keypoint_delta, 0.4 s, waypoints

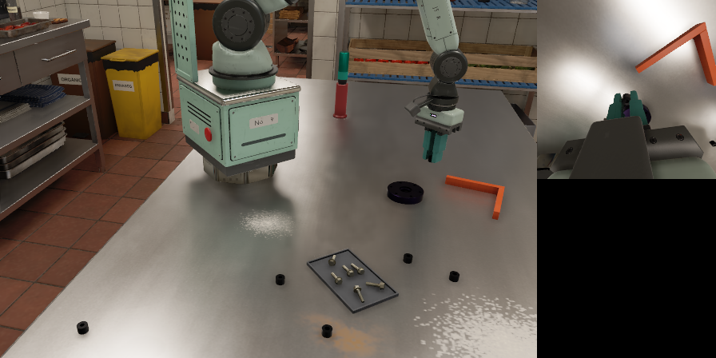R 398 483 1057, 0 100 0, 61 0 -79, 15. Camera 1318, 0 46 89, 100 0 0

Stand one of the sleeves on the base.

R453513453510499487491499511
